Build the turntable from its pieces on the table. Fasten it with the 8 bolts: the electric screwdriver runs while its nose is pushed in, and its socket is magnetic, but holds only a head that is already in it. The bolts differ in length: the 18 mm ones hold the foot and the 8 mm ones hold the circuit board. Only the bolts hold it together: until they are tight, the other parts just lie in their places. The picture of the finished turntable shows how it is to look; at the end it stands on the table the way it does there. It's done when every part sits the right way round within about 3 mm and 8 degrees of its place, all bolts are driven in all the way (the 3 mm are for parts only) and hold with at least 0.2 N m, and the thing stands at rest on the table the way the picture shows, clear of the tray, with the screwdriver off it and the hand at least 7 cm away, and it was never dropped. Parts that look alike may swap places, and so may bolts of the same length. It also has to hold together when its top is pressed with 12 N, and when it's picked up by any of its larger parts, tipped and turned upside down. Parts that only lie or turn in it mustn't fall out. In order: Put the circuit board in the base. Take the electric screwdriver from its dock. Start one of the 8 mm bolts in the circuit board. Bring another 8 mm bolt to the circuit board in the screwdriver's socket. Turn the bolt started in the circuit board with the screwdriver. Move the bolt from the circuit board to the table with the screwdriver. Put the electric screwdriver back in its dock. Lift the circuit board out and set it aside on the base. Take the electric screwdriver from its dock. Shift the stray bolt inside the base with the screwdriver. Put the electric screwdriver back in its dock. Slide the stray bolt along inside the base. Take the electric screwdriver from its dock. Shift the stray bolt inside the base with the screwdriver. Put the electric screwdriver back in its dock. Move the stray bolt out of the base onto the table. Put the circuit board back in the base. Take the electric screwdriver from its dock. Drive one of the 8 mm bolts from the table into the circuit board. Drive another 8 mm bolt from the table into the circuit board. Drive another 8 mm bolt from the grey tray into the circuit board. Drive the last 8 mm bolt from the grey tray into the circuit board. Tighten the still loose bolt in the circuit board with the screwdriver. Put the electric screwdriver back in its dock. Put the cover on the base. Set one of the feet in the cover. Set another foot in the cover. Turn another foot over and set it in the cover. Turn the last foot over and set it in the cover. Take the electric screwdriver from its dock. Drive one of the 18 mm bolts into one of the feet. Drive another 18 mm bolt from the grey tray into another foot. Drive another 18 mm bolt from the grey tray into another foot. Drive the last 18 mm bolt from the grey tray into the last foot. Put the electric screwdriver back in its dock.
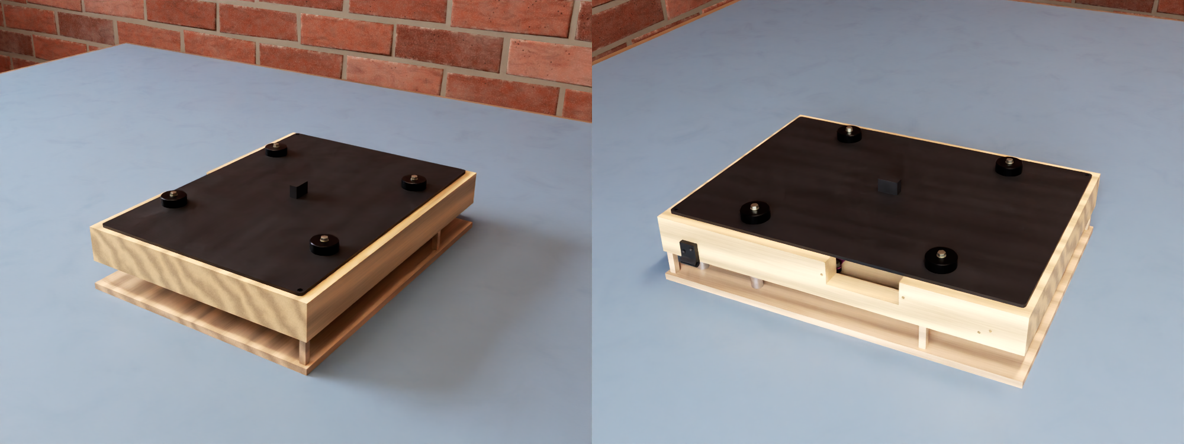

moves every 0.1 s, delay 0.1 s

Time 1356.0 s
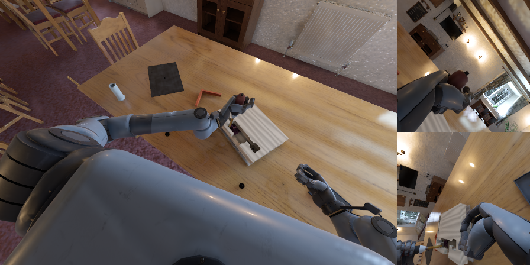C562 R594631280426499567554557562000t518539607i524550609m506543572r487541564e585578158 L553603335600496497497504400000t538441605i524463570m506464569r487467563e419599300 E521562

L502499506500482501500i497492487m504489491r503489490
L501499506500482500500i497492486m504489491r503489490
L500500506500482500500i497492486m504489490r503489490
L500499505500486500500i497492487m504489490r503489490
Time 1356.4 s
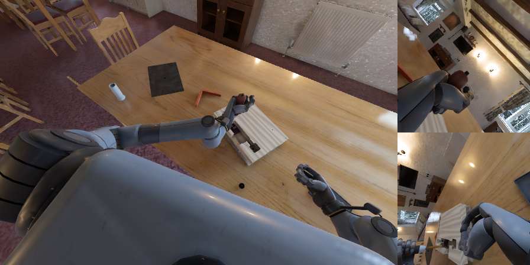C562 R594631280426499567554557562000t518539607i524550609m506543572r487541564e585578158 L553603338597496524524505403000t538441605i524463570m506464569r487467563e426606294 E521562

L500499503500490500500i497492487m504489490r503489490
Li497492487m504489491r503489490
L500500501500498501500i497492487m504489491r503489490
Li497492486m504489491r503489490
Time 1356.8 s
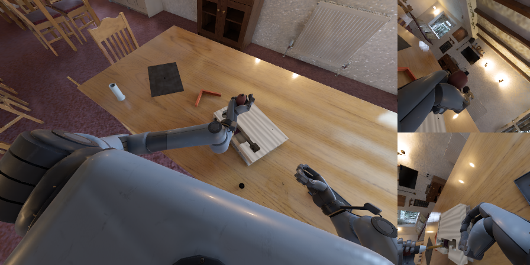C562 R594631280426499567554557562000t518539607i524550609m506543572r487541564e585578158 L553603340593496536536505407000t538441605i524463570m506464569r487467563e430609292 E521562

L500499500499500500500i497492486m504489490r503489490
Li497492487m504489490r503489490
L500499499i497492487m504489490r503489490
L500499499500500501500i497492487m504489490r503489490
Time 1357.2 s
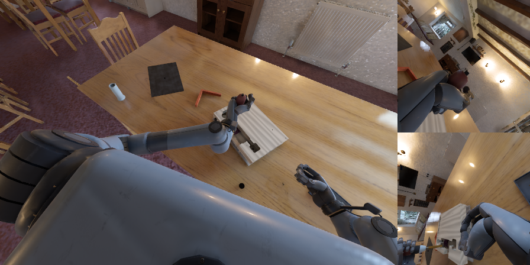C562 R594631280426499567554557562000t518539607i524550609m506543572r487541564e585578158 L553603340593496536536504407000t538441605i524463570m506464569r487467563e430609292 E521562

Li497492487m504489490r503489490
Li497492486m504489491r503489490
Li497492486m504489491r503489490
Li497492487m504489491r503489490
Li497492487m504489490r503489490
Li497492487m504489490r503489490
Li497492486m504489490r503489490
Li497492486m504489491r503489490
Li497492487m504489491r503489491
Li497492487m504489491r503489491
Li497492487m504489490r503489490
Li497492486m504489490r503489490
Li497492486m504489490r503489490
Li497492487m504489490r503489490
Li497492487m504489490r503489490
Li497492487m504489490r503489490
Li497492487m504489491r503489490
Li497492487m504489491r503489490
Li497492486m504489491r503489490
Li497492486m504489490r503489490
Li497492487m504489490r503489490
Li497492487m504489490r503489490
Li497492487m504489490r503489490
Li497492486m504489490r503489490
Li497492486m504489491r503489490
Li497492487m504489491r503489490
Li497492487m504489491r503489490
Li497492487m504489490r503489490
